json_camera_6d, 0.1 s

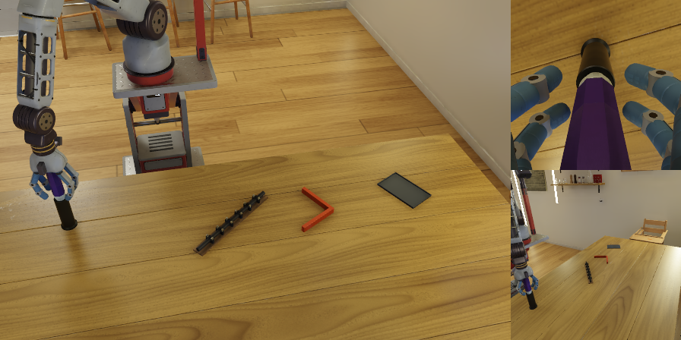R -566 60 1451, 0 77 64, 100 4 -4, 51, tips 18 -35 147, 18 32 147, -18 32 147, -18 -32 147. Base. Camera 1125, 1 -76 -64
{"arm": {"position": [-0.566, 0.060, 1.451], "rotation": [0.050, -0.637, 0.769, 0.999, 0.035, -0.035], "gripper": 0.051, "thumb": [0.018, -0.035, 0.147], "index": [0.018, 0.032, 0.147], "middle": [-0.018, 0.032, 0.147], "ring": [-0.018, -0.032, 0.147]}, "base": [0.000, 0.000, 0.000]}

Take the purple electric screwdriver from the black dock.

{"arm": {"position": [-0.568, 0.064, 1.454], "rotation": [0.050, -0.640, 0.767, 0.999, 0.039, -0.032], "gripper": 0.042, "thumb": [0.018, -0.030, 0.146], "index": [0.018, 0.025, 0.145], "middle": [-0.018, 0.025, 0.146], "ring": [-0.018, -0.025, 0.145]}, "base": [0.000, 0.000, 0.000]}
